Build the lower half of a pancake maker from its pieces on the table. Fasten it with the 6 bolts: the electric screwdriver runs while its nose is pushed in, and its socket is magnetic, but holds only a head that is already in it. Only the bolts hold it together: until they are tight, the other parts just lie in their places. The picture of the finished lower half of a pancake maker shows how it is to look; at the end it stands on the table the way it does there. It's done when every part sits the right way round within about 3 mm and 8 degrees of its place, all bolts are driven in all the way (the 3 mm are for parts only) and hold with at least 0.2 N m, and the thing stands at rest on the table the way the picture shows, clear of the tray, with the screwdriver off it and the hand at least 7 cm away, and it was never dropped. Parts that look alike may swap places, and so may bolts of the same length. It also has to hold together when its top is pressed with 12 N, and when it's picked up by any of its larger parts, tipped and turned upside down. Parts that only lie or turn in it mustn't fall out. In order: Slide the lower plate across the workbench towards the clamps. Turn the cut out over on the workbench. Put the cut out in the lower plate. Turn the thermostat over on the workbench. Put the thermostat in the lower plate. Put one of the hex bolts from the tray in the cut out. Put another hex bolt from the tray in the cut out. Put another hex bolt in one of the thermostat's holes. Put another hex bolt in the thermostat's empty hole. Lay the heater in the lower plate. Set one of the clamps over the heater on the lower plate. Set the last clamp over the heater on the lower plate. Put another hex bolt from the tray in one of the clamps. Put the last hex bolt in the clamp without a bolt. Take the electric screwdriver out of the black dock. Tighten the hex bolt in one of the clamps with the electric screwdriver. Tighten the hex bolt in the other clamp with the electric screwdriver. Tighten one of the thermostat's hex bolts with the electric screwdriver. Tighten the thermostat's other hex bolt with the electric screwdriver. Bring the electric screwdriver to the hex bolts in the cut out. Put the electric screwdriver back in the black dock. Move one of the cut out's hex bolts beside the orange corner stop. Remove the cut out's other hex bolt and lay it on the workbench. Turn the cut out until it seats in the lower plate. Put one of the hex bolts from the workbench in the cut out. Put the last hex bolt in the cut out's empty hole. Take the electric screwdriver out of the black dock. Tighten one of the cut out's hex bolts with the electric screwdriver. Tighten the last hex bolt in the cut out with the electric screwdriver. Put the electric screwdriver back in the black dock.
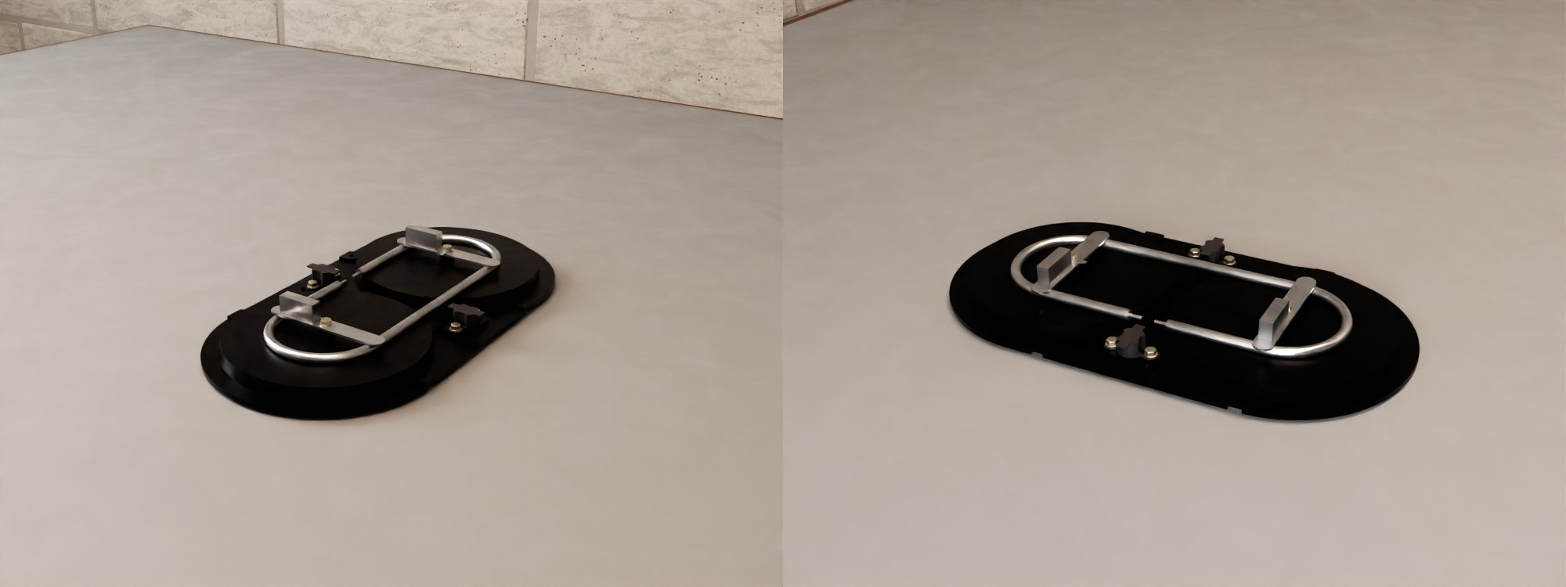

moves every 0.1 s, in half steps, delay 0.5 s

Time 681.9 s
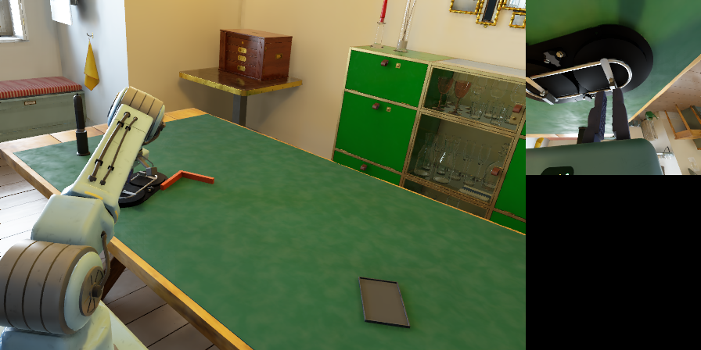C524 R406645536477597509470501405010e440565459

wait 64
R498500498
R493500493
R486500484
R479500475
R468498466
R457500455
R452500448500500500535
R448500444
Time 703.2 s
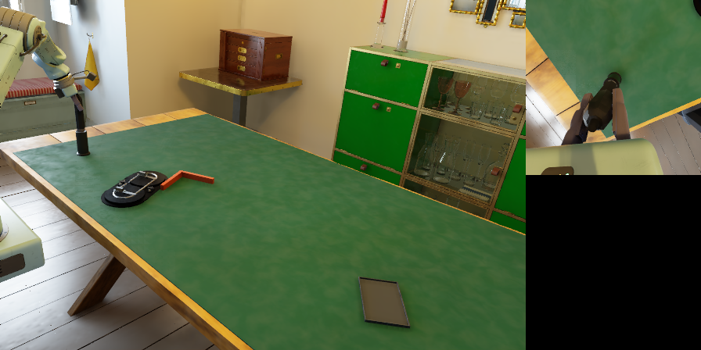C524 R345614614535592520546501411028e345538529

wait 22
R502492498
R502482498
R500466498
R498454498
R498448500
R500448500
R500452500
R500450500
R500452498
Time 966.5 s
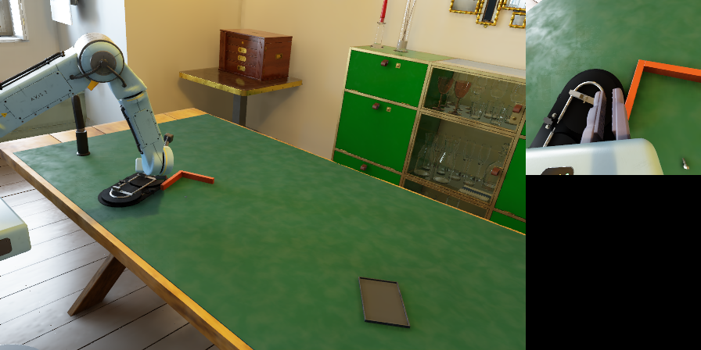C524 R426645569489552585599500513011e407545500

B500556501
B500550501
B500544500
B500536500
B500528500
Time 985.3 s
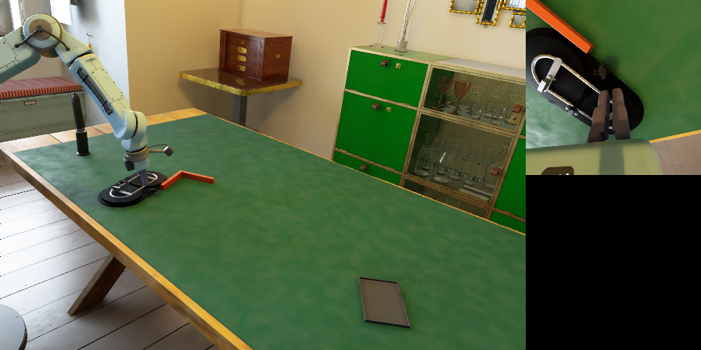C524 R421645540515598517556506418006e354541546

R505500494500462500500
R505500492500464500500
R505498492500464500500
R505498492500464500500
R505500494500464500500
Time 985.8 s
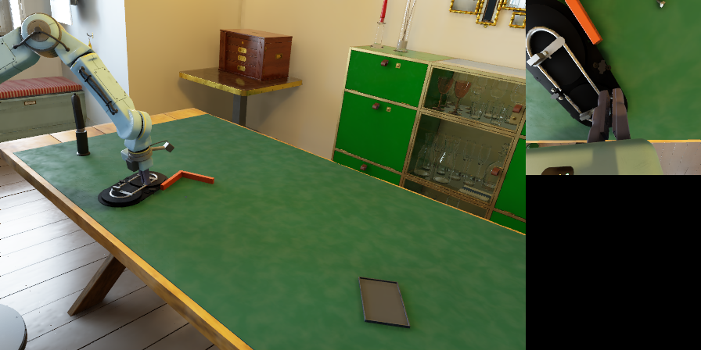C524 R422645539509598520580505440006e357541541

R507500495500464500500
R507500493500462500500
R505500492500464500500
R505500494500464498500
R505500494500464498500
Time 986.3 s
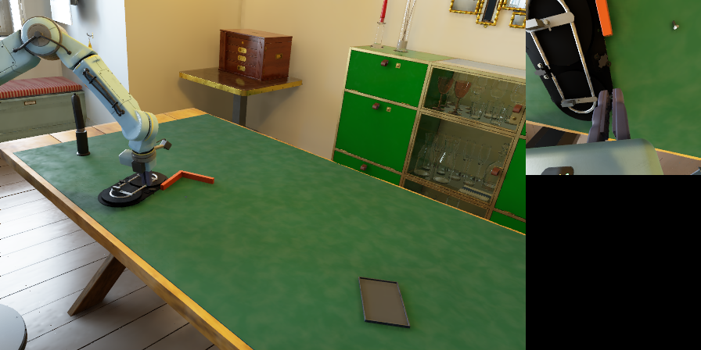C524 R424644537501598522597505475006e361543534

R505498492500464500500
R505498492500464500500
R505500494500462500500
R505500494500464500500
R505500492500464500500
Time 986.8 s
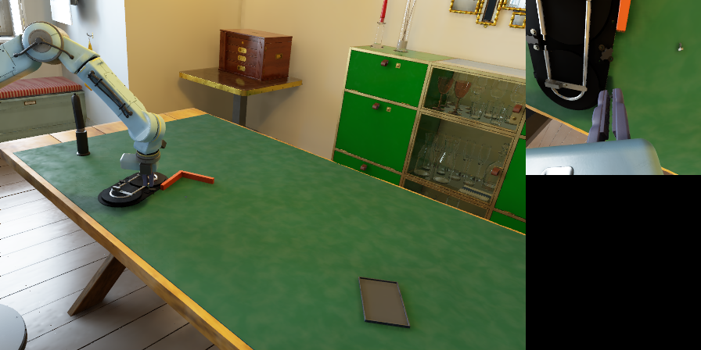C524 R425644535495598521600504507006e363544530

R505498492500464498500
R505500492500464500500
R505500492500462500500
R505500494500462500500
R505500494500464500500
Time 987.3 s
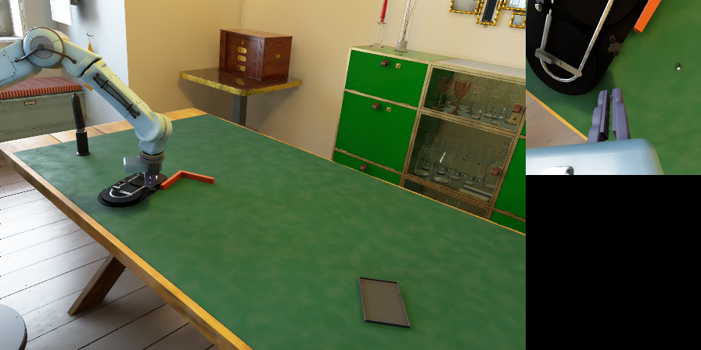C524 R427644533488598518590503544006e366548526

R507500493500464500500
R505500492502464500500
R505498494500462498500
R505500494500464498500
R505500494500464500500
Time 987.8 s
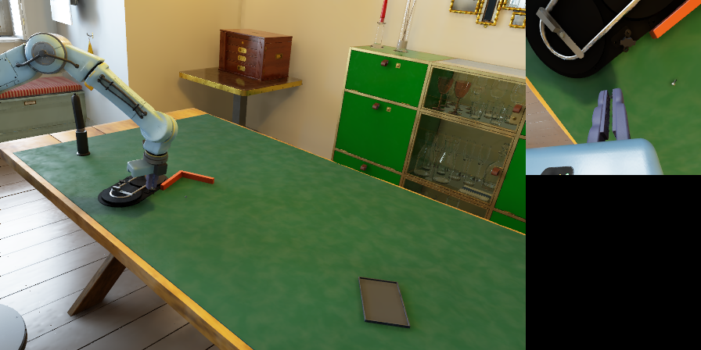C524 R428644531483598513571503570006e368550524

R505500491500462500500
R505500492500462500500
R505500494500464500500
R505498494500464500500
R505498494502464500500
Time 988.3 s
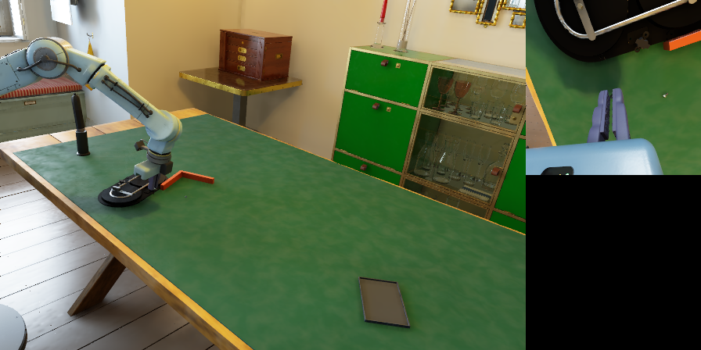C524 R429644529480598507539502592006e369552522

R505500492502464500500
R505500492500464500500
R505500494500462500500
R505500494500462500500
R505500492500464500500
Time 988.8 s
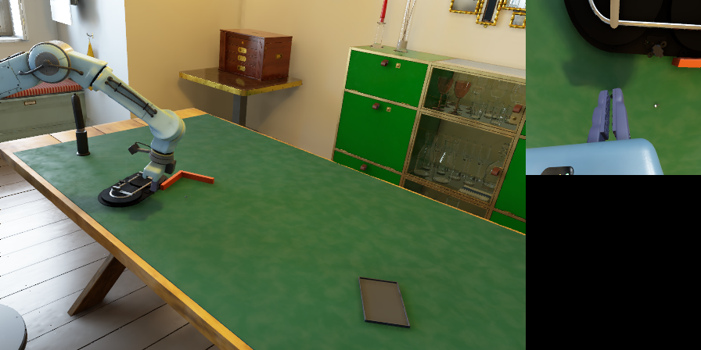C524 R431644528479598500508502600006e370554521

R505500492500464500500
R505500492500464500500
R505504494500464500500
R505512494500464500500
R505526494500470500500
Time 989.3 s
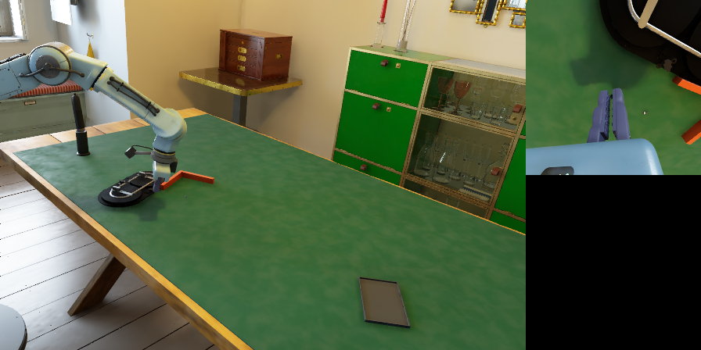C524 R432643526480598493472501596006e371555520

R502536496502482500500
R500536498
R500534500500498500500
R500530500
R500524500
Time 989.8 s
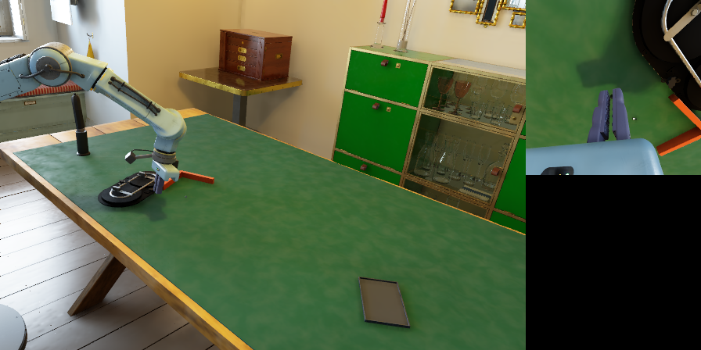C524 R433645524483598487438500579006e372556519

R500514500
hold
hold
hold
hold
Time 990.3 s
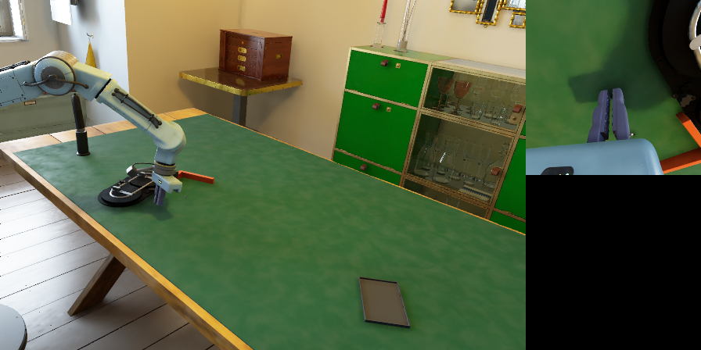C524 R434655523484598486434500575006e374561519

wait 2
R500502500
R500504500
R500504500
R500504500
hold
R500504500
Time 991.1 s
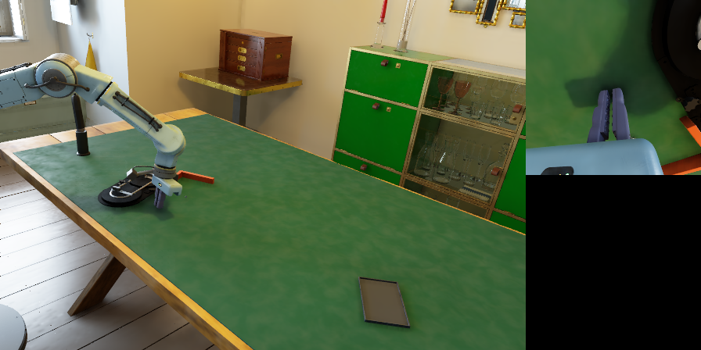C524 R434656524484598486434500575006e374562519

R500504500
R500500500
hold
hold
hold
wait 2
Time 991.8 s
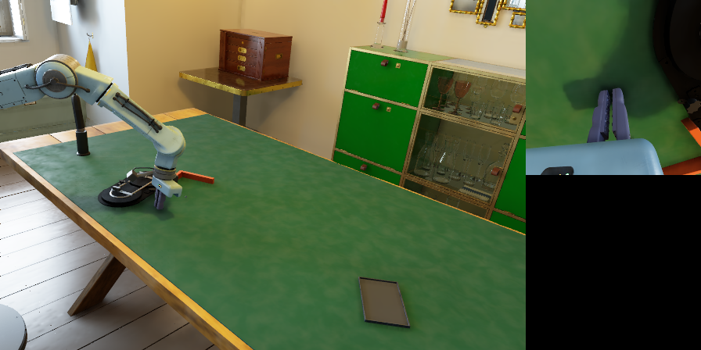C524 R434657523484598486434500575006e374562519

hold
R500500500500500500514
R500500500500500500506
hold
hold
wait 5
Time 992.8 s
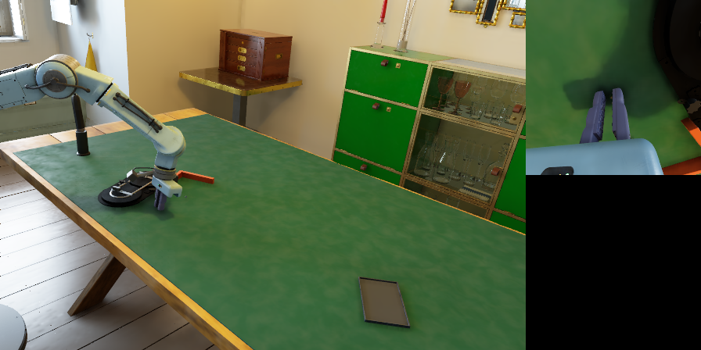C524 R434657523484598486434500575012e374562519

hold
hold
R498498502
R498494502
R500488502
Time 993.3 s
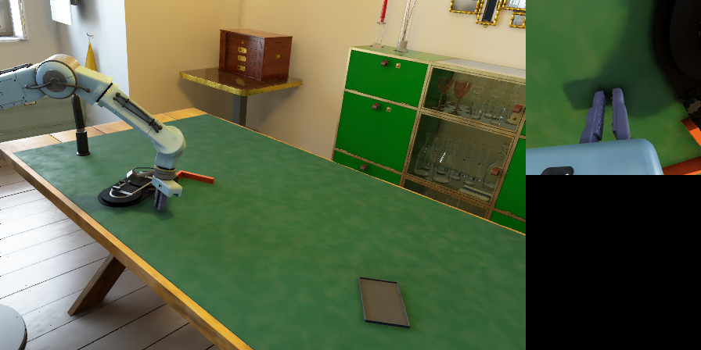C524 R434657523484598486434500575012e374562519

R500480500
R500470500
R500464500
R502460500
R500468500
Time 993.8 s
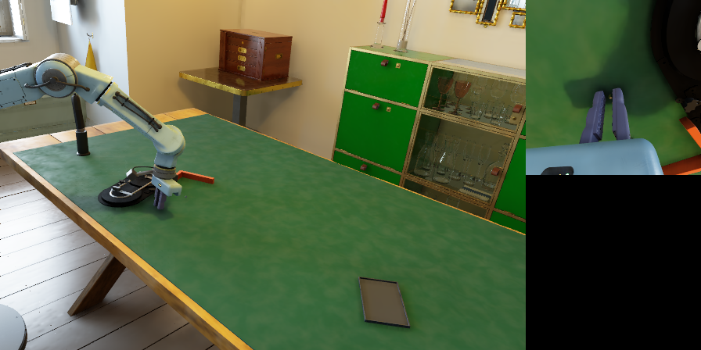C524 R433656524484598486434500575012e374562519

R500480500
R500490500
R500496498
hold
R500500500
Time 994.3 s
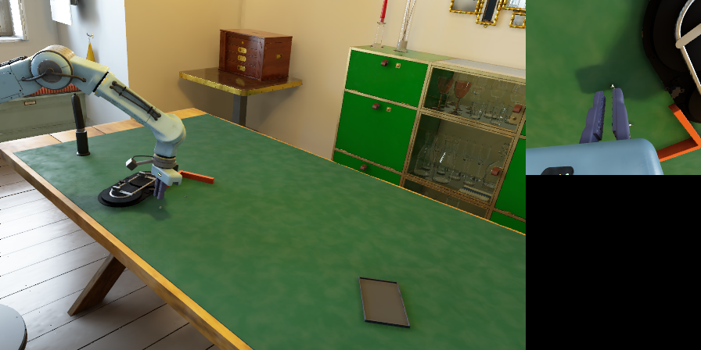C524 R434646524484598486434500575012e372556519

hold
hold
hold
hold
hold
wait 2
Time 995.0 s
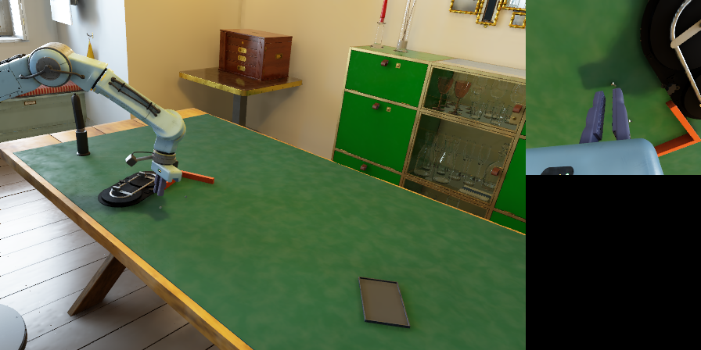C524 R433645524484598486434500575012e371555519

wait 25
R500500502500500500504
R499500508502502500500
R496500520502506502500
R490500533503510506500
R486498549507514509500
R485498561509516509500
R482498574511520511500
R481502580513522512500
R484510567511520509500
R489526547507514507500
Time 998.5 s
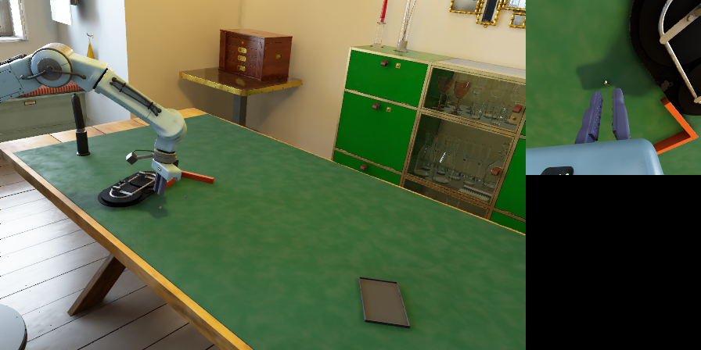C524 R432645528481598488437497578016e371556521

R493534527506508505500
R497530512
R500518502
hold
hold
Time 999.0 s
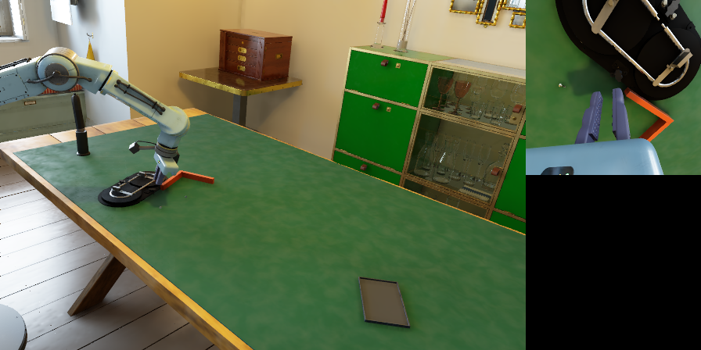C524 R427646548471596503454483587016e372561527

hold
hold
hold
hold
hold
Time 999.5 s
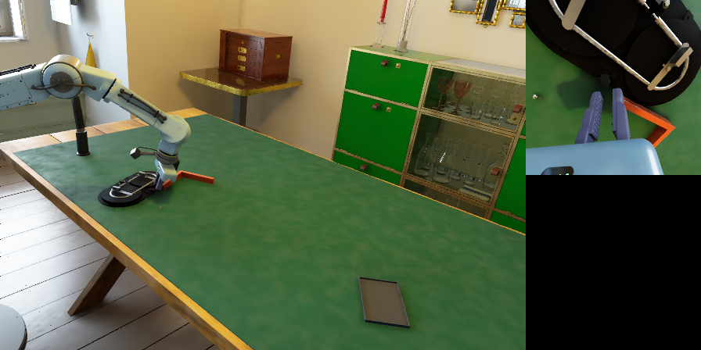C524 R427652550469595506457481588016e373564527

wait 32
R498500500500500498500
R494502497502502496500
R490502497503502494500
R491500495503502494500
R490500497503502492500
R492502495503502492500
R492502497
R492504497500500496500
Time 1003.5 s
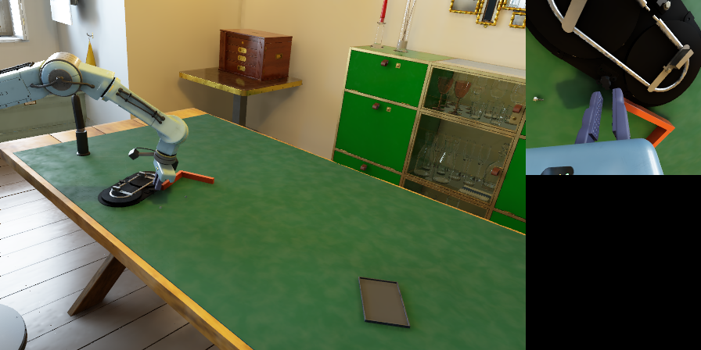C524 R426652550472596507457481588016e373561526

R494506499
R496508500
R498510502
R500508502
R500504500
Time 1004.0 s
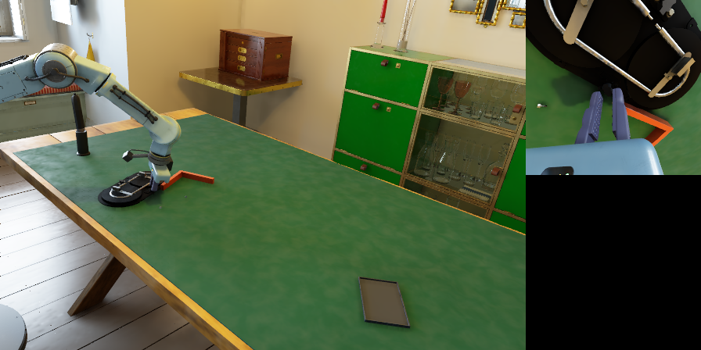C524 R423653549477597509457481588016e371557525

hold
hold
hold
hold
hold
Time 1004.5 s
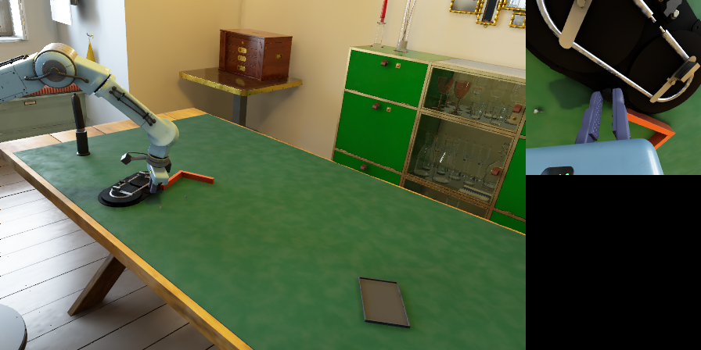C524 R423655549478597509457482588016e371557525

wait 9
R500500500500500500484
hold
hold
hold
hold
hold
hold
hold
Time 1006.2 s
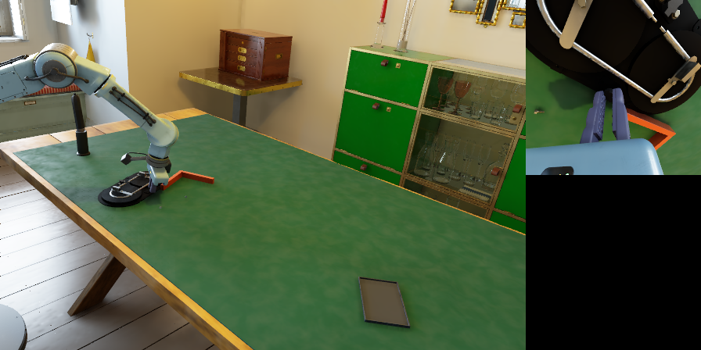C524 R423655549478597509457482588012e371557525

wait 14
R500496500
R500492502500502500500
R500488502500504500500
R500490500500508498500
R498494500498518496500
R496498500494526495500
R498500500493530493500
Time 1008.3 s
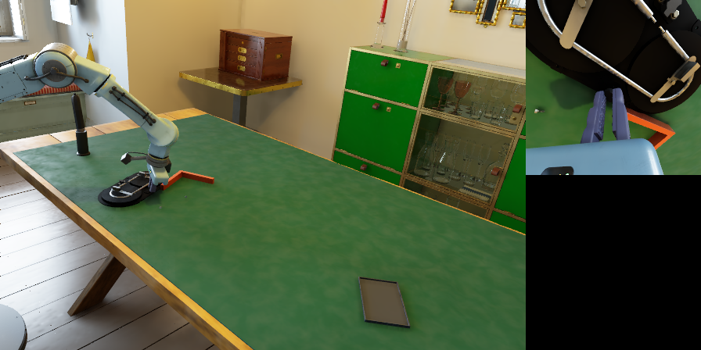C524 R423654549478597509457482589011e371556525

R498500500493532493500
R498500498495534493500
R498500502494534495500
R498500500492532495500
R498500500491532495500
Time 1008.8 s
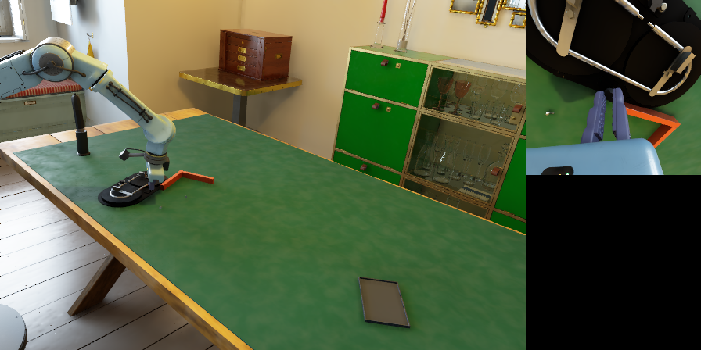C524 R422652549482598510471485595011e369553525

R498500500490532497500
R498500500492532497500
R498500500492532497500
R498500500492532497500
R500500500492526499500
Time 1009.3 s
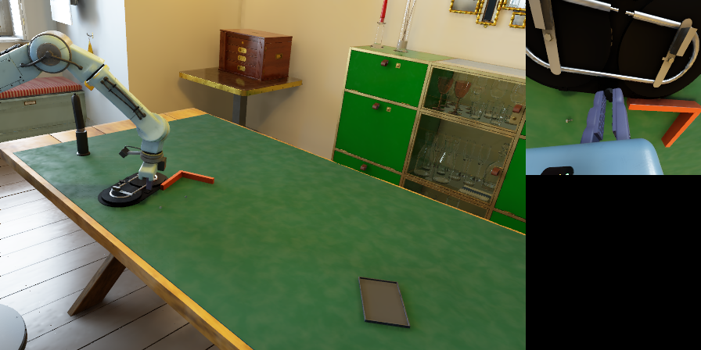C524 R422652549491599507505494600011e365549531

R500502500494520499500
R500504500496512500500
R498506498
hold
R500502500
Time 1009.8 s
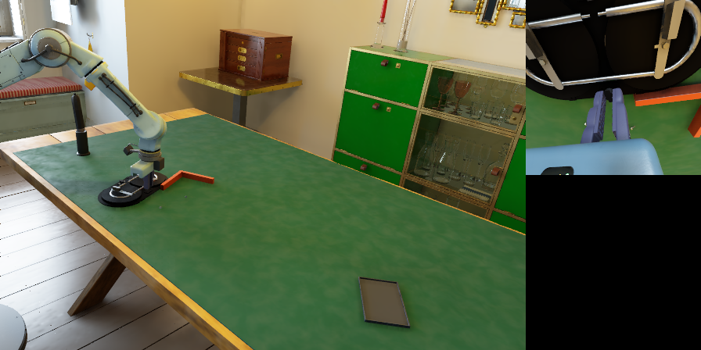C524 R421652549495600502532500595011e363548537

hold
hold
hold
hold
hold
